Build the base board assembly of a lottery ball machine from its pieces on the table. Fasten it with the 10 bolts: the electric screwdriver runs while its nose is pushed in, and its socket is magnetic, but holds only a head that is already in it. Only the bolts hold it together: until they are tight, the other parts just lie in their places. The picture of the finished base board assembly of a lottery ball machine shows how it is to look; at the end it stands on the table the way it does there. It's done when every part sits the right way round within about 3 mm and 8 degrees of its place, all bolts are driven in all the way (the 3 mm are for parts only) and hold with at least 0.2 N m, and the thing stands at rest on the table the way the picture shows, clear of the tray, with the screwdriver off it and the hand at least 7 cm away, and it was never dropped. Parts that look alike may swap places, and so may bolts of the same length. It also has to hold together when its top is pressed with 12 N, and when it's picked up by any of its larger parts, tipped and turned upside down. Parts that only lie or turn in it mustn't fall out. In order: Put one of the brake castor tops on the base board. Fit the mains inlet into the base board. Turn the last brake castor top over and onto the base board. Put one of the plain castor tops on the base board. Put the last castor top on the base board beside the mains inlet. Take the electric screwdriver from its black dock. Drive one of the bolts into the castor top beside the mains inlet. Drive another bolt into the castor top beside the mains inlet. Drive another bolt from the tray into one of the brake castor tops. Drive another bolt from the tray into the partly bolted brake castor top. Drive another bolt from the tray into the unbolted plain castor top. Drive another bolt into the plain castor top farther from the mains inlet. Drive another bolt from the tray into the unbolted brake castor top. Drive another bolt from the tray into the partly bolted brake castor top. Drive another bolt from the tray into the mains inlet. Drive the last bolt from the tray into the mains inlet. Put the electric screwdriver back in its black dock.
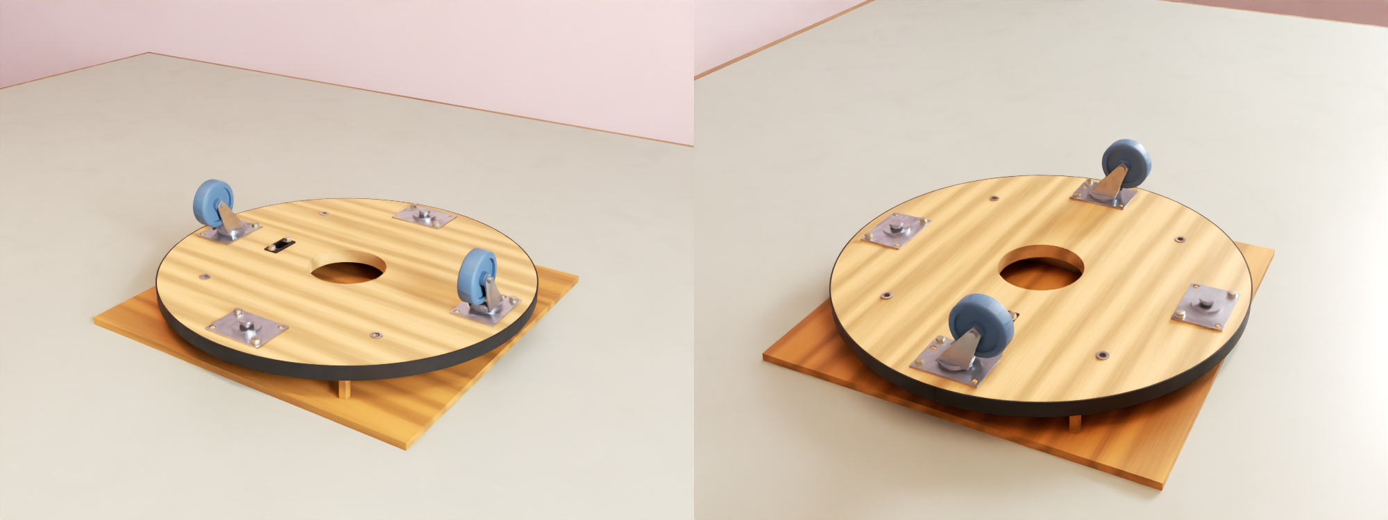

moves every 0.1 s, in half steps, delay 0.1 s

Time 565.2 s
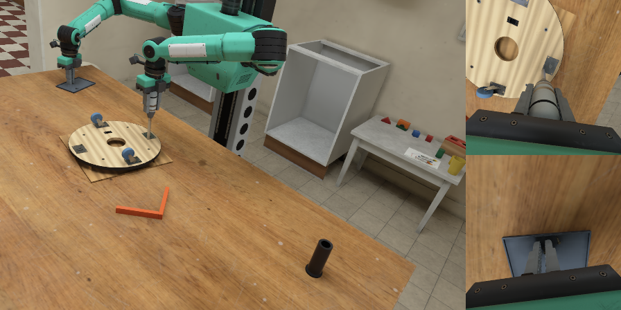C530 R348683655500600500526500597008e375605741 L455646549500600501565500576035e538564516

R502500500500500500496 L491438525512482513500
L483442543522466521500
R502500500500500500495 L473452560533454528500e532504495
L467464569541450529500
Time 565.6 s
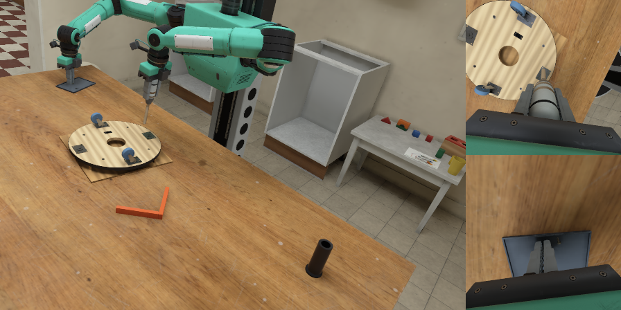C530 R348683655500600500526500597002e375605741 L451635556486598512549497587035e543562516

L465474570544450526500
L466488564539458519500
L469500557532470515500e489516496
L478510538518484510500
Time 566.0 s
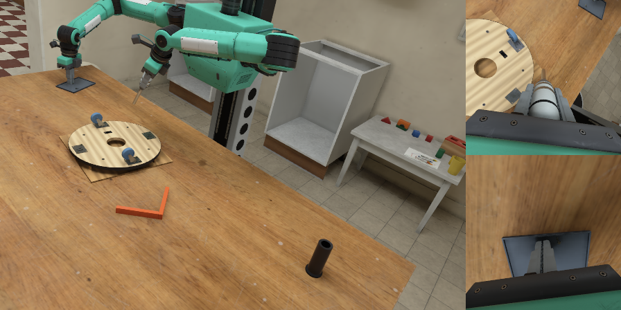C530 R348683655500600500526500597002e375605741 L444631570464588531521475595035e547565514

L488516520509494504500
L496512507504498501500
hold
hold
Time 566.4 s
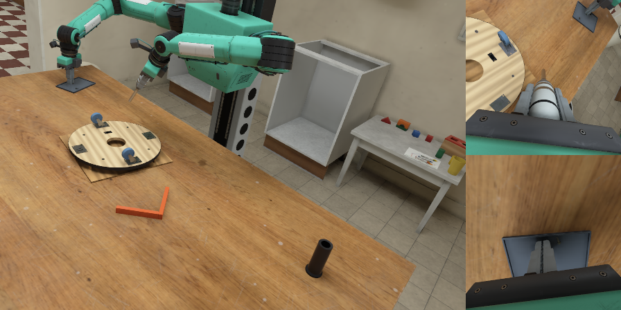C530 R348683655500600500526500597002e375605741 L441633574460585535516470594035e544567514

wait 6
R502494500
R504482501
R511466494498502500500
R527458477497504497500
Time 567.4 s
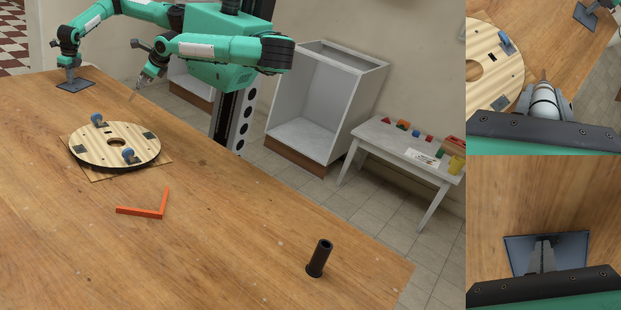C530 R348682655500600500526500597002e375604742 L441634574460585534516470594035e544567514

R548458459495504493500
R567466443490508488500
R580472431487512483500
R587476429486514481500
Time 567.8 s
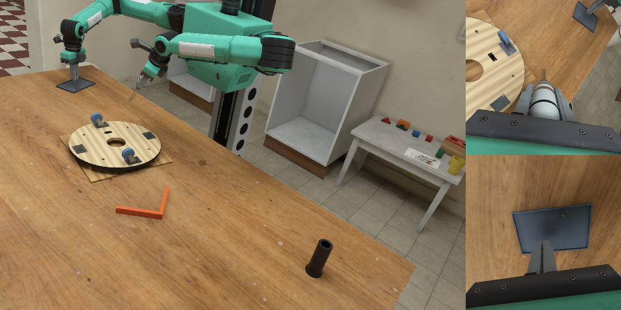C530 R357674647505600495530503595002e373605740 L441633574460585534516470594035e544567514

R587480427484514478500
R587484427485514476500
R585486428485516474500
R587484427483516474500e484514462
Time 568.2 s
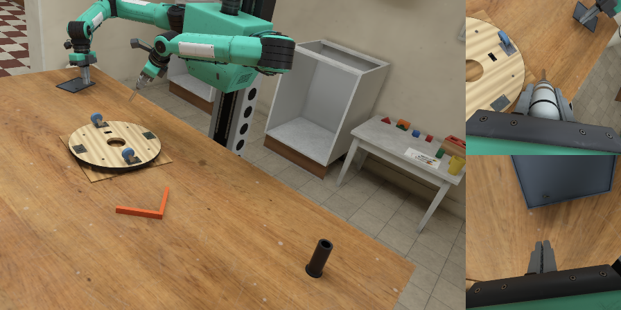C530 R378669628522596482542507590002e369609730 L441633574460585534516470594035e544567514

R585484426484516472500
R583484426484516472500
R583486426485514472500
R585486426487514473500
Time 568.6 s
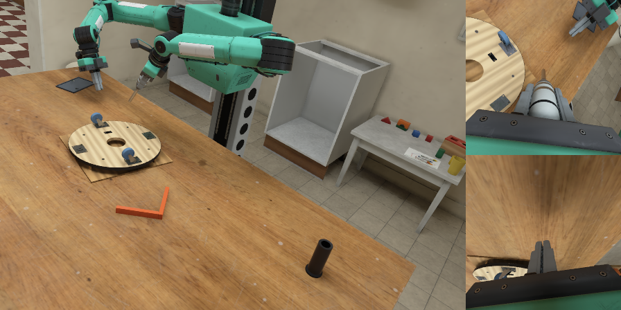C530 R396666612538587468555507584002e366613721 L441633574460585534516470594035e544568514

R585486428489512473500
R584488432489510475500
R577490437490510479500
R565492444493508486500
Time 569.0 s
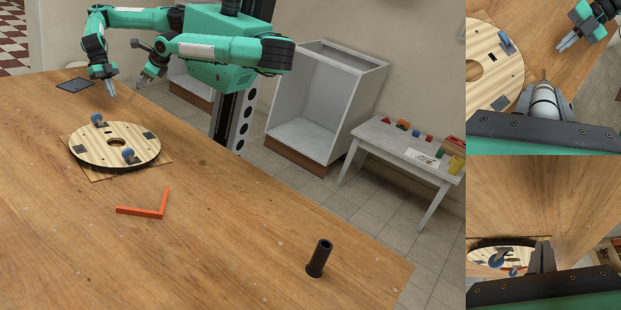C530 R412664598550577459562502579002e364619712 L441634574460585534516470594035e544568514

R550496456496504491500
R535504471497502493500e499512465
R522510484
R511506494
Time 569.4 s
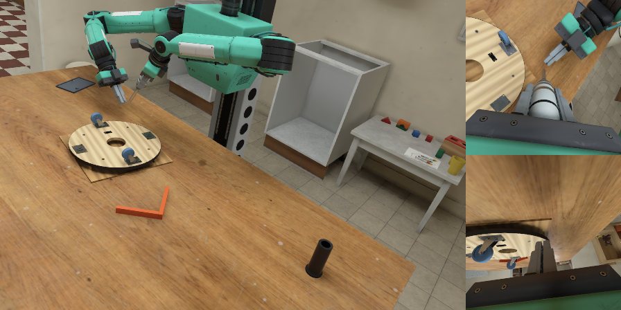C530 R423664588554571455565499576002e364624702 L441633574460585534516470594035e544567514

hold
hold
hold
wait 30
L497502503
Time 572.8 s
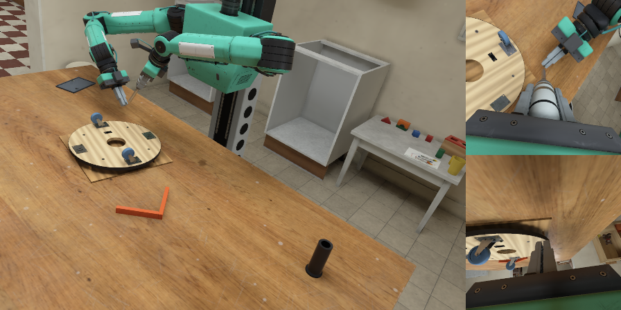C530 R424665588554571454565499576002e364624701 L441634574460585534516470594035e544567514

L491508506
L486512507502500502500
L488512510
L492510507
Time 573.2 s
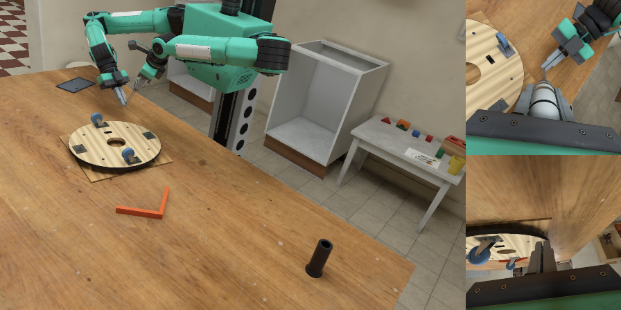C530 R424665588554571454565499576002e364624701 L438636575459584535517469594035e541568514

L497506505
L499502506
R502496500
L500498502
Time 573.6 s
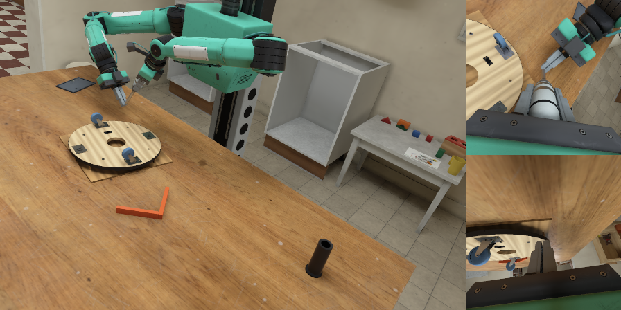C530 R424665588554571455565499576002e364624701 L437638577459584535517469594035e539569514

L501498496
L502500498
L506500501
L503498505
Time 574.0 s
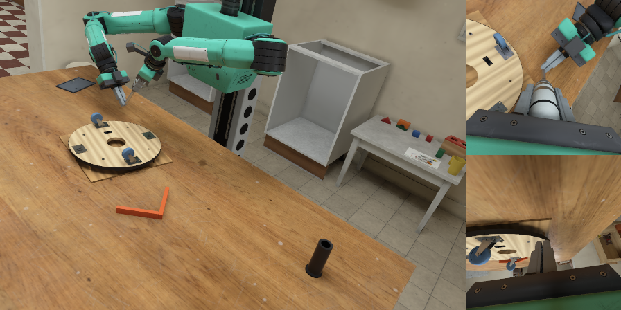C530 R424665588554571455565499576002e364624701 L437638576459584536517469593035e539569514

L497496503
L498498500
L503502497500502502500
L504502499490522510500e501510496
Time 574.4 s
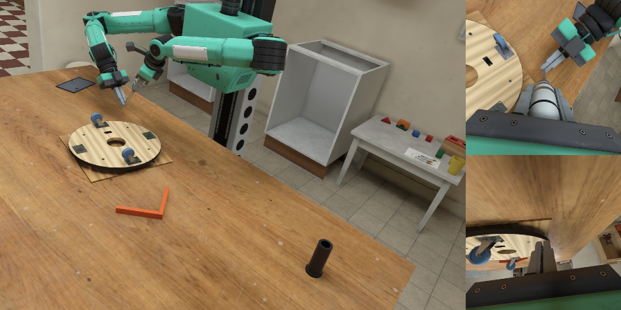C530 R424665588554571454565499576002e364624701 L437637576459584535517469593035e539569514

L502502502475550521500
L500502502468564526500
L500502500467568528500
L500500500467568528500e495524495
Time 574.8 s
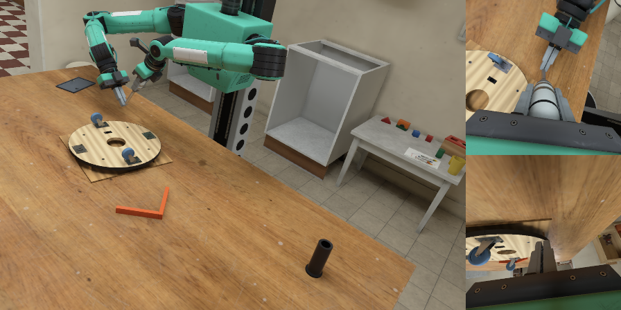C530 R424665588554571455565499576002e364624701 L437638576459584536560495580035e540574512

L500500500467568528500
L500500502467568528500
L500498502467566528500
L500498502484534515500e496508499
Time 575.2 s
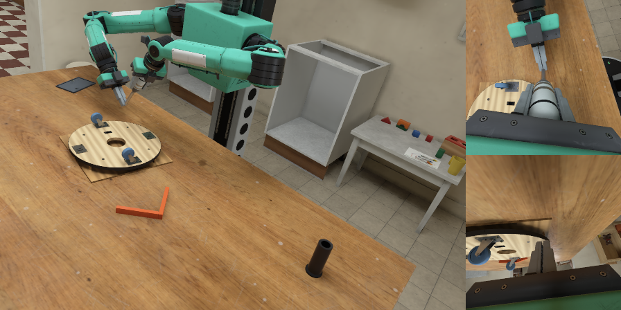C530 R424665588554571455565499576001e364623701 L436638576460584536587522544035e539578512

L502498502502494498500
L502498502508482493500
hold
hold
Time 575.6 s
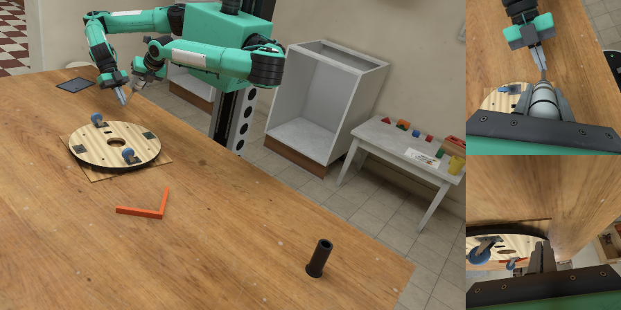C530 R424665588554571455565499576002e364623701 L436638576460584536587523543035e539578512

hold
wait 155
R504498501498500500514
R504498501498500500512
hold
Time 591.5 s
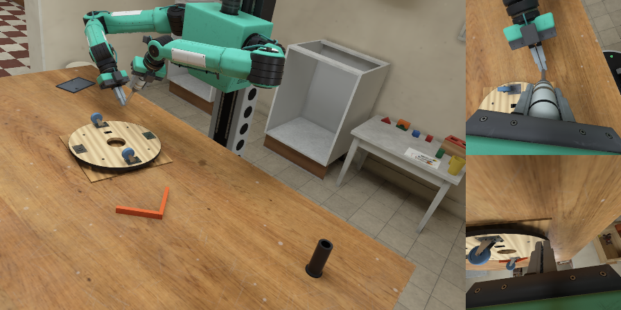C530 R424665588554570454565500576015e364623701 L436638576460584536587523543035e539578512

hold
hold
hold
R497494505 L505490497
R489486512 L509480494
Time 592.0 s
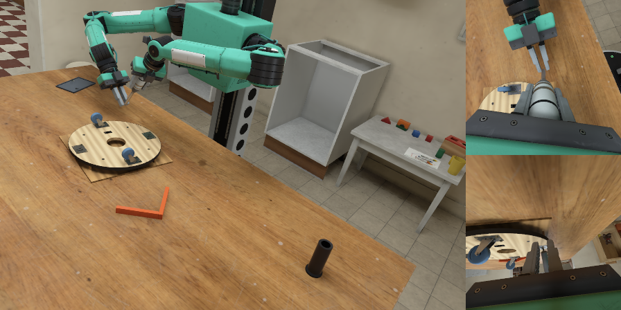C530 R424665588554570454565500576014e364624701 L436638576460584536587523543035e539578512

R477484522501500504500 L517472487499496494500
R462488535502496509500 L527466477496488483500
R446494550503492513500 L537468469490478471500
R434496561503490517500 L544476465482468461500
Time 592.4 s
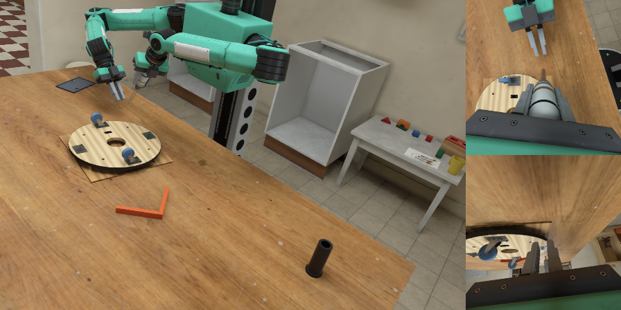C530 R417662594552573456563502577014e364621707 L441632572465588531586517548035e542574512

R428498570504488519500 L547488461477462456500e480428528
R427500574505486524500 L548500459475460456500
R429502575507484526500 L542516464477464462500
R429504573509482526500 L529532478481472473500
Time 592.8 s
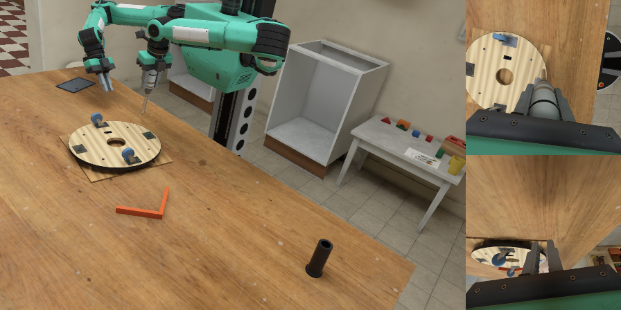C530 R401662609544582463555509583014e366614720 L450631563490599509573501569035e539560517

R427506572511482527500 L517536489487484485500
R425506574510480529500 L509530498493494492500
R424506576510478529500 L504518501e487502501
R422504575513478527500
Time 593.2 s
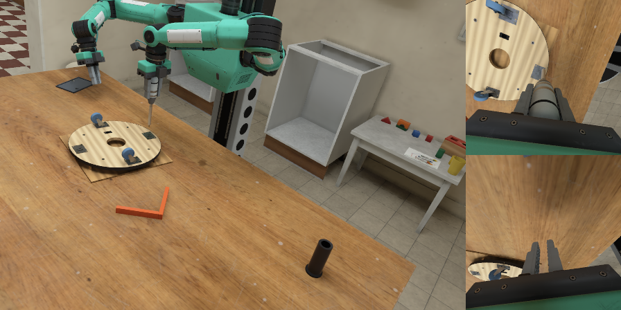C530 R384664625531592474540513591014e370609732 L453639561500600501565499576035e533557520

R421506573513478525500 L504498501
R421508573513478525500
R425510572513480523500
R430510571514482521500 L502496500
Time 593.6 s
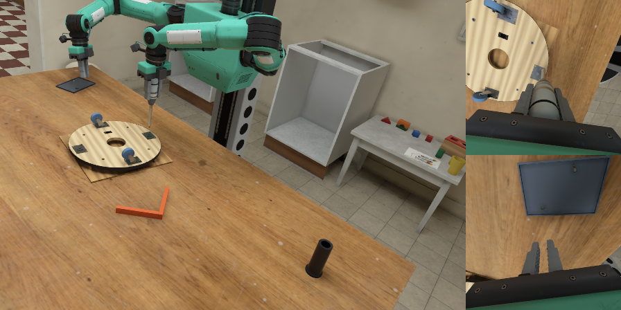C530 R367666642516598486522510597014e374604740 L453639561500600501565499576035e532557520

R430512571514482519500
R430516569513484517500
R438522558510488512500
R452528545508490510500
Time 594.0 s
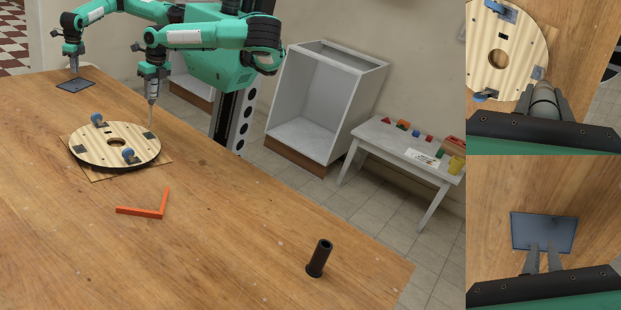C530 R351670657504600497509503600014e377602746 L453639561500600501565499576035e532557520

R469530528505494507500
R489526514
R501518504
hold
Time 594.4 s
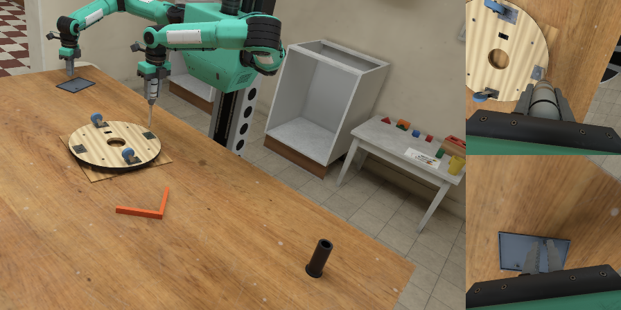C530 R345676662501600499505501600014e378601748 L453639561500600501565499576035e532557520

hold
hold
hold
hold
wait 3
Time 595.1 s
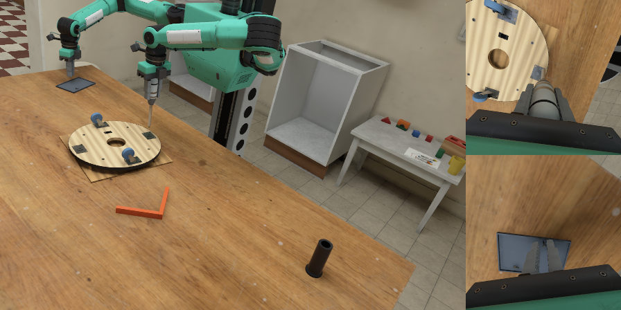C530 R346677662501600499505501600014e378602748 L453639561500600501565499576035e532557520

hold
hold
hold
hold
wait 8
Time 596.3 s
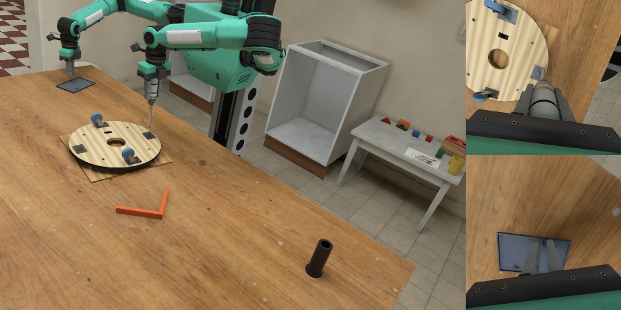C530 R346677662501600499505501600014e378602748 L453639561500600501565499576035e532557520

hold
hold
hold
hold
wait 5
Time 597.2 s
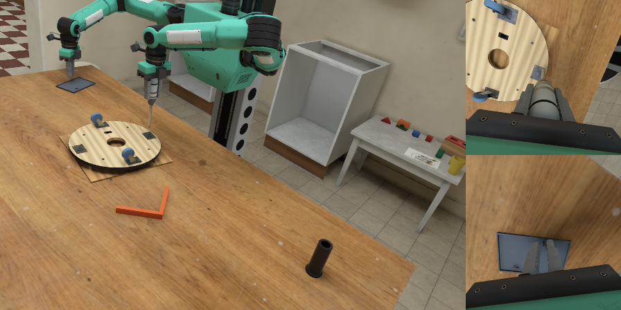C530 R346677662501600499505501600014e378602748 L453639561500600501565499576035e532557520

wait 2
R504500501 L504500499
R515506499500502500500 L507510497
R523514499500504500497 L507518495
R525520499500504500507 L507518495
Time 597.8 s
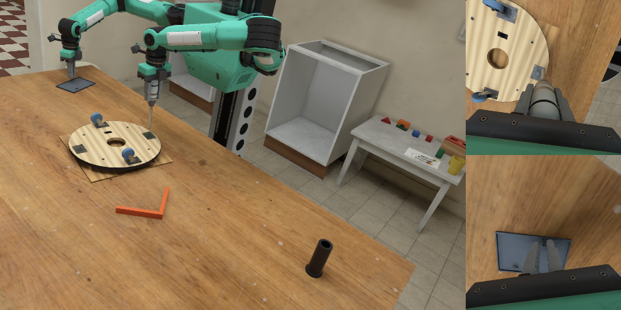C530 R347678662501600499506501600014e378602748 L453641561500600501565500576035e533558519

R520522500500504500500 L504512499
R515518499 L502504498
R506512499
L506498501
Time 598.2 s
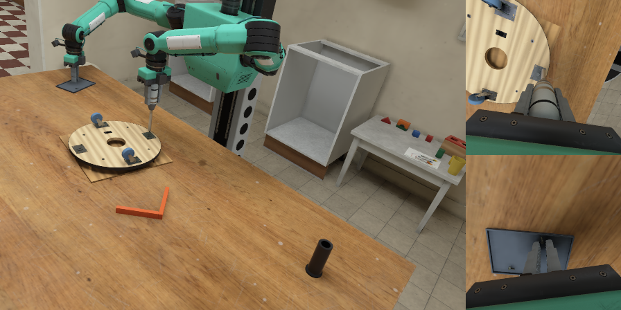C530 R351683662501600499508501600011e378602748 L454644560500600501565499576035e532560519

R502500500 L507500504
L501500504
hold
L500500498
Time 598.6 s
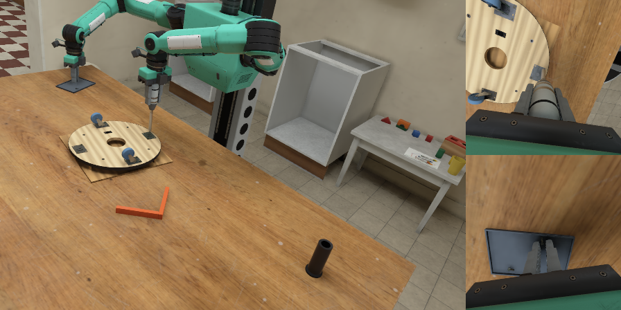C530 R350683662501600499508501600011e378602747 L454644561500600501565500576035e532560519

L503498497
L506498501
L505498503500500502500
hold
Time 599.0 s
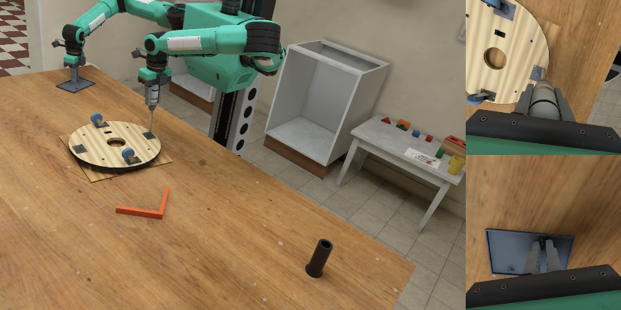C530 R350683662501600499508501600011e378602747 L454645561499600501565500576035e533560519

L500498500
hold
L502496500
hold
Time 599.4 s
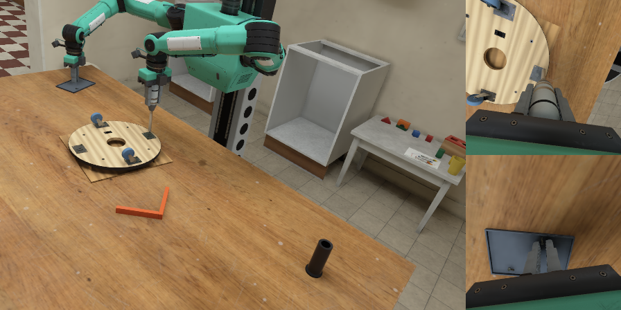C530 R350683662501600499508501600011e378602747 L454645561499600501565499576035e532560518

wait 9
R502500500500500500489 L502498500
L502500500
L502502500
L502502498
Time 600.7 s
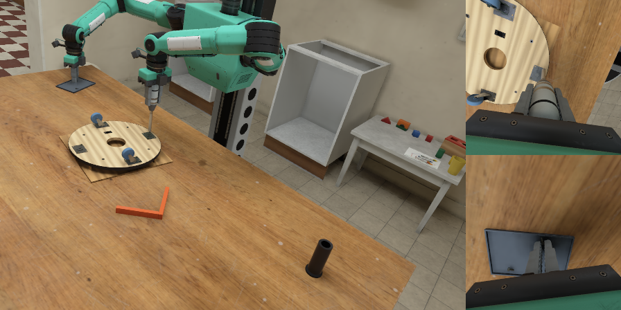C530 R350683662501600499508500600006e378602747 L454645561499600501565500576035e532560518

L500500498
R502498498 L504500501
R506496499 L505500503
R517496497 L503500503
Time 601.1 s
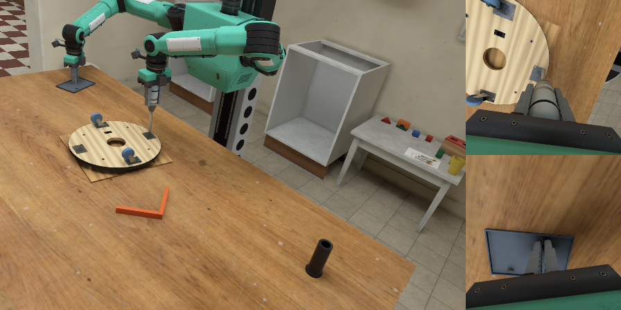C530 R351683662501600500508500600006e378602747 L454645561499600501565500576035e533560518

R525496497 L499500504
R527496498 L502502502
R525498497 L504506501
R515502499 L504508499
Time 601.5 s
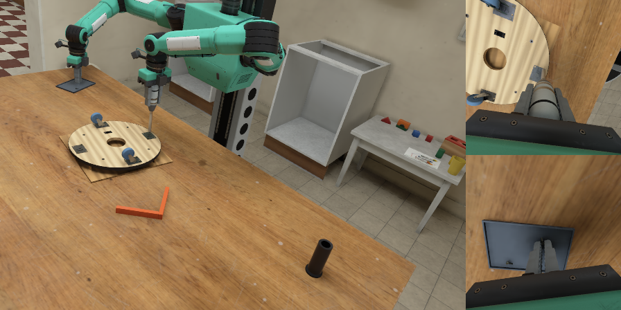C530 R355683661501600499508501600006e379602748 L454645561499600500565500576035e532560518

R506502499500500500514 L502508498
R502502500500500500505 L502508498
R502502500
hold
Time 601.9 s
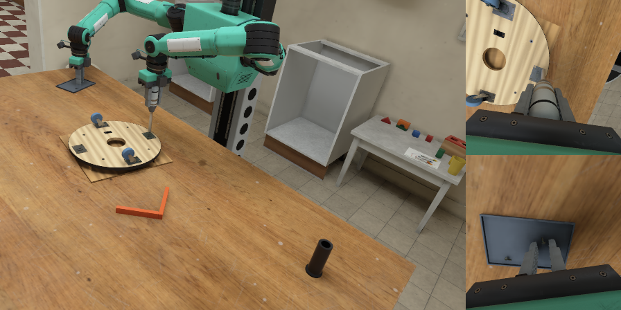C530 R356683661501600500508500600011e379602748 L454646561499600501565500576035e532561518

L502506500
hold
hold
R502498500
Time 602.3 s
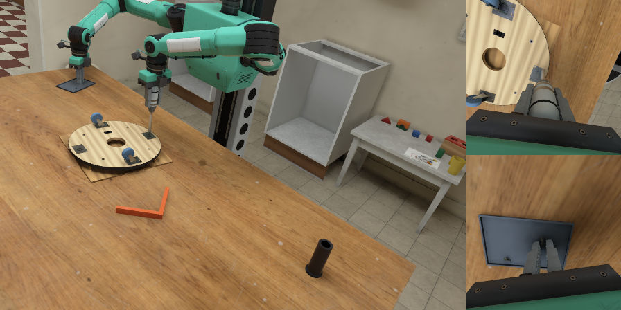C530 R356683661501600500508500600011e379602748 L454646561499600501565500576035e532561518

R500498500
R489496502
R479496504 L504506501
R479498504
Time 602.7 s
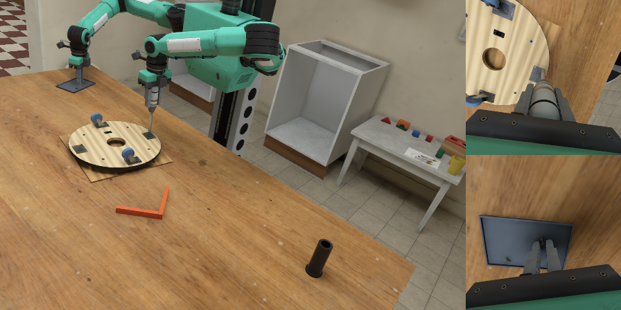C530 R355683661501600500508500600011e379602748 L454646561499600501565500576035e532561518

R483498503500500500503
R494500501
R500502498500500502495
R502502498
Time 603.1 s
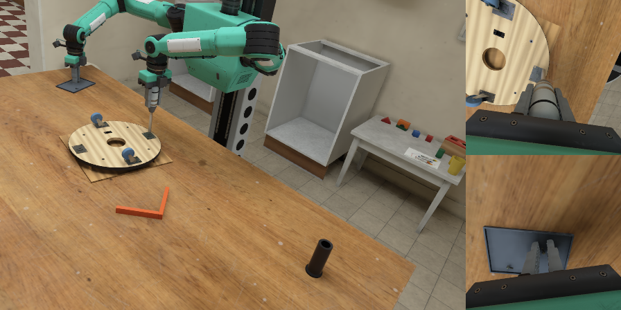C530 R352683662501600499508500600014e378602748 L454646561499600501565500576035e532561518

R502502498500500500500
hold
L502506500
hold
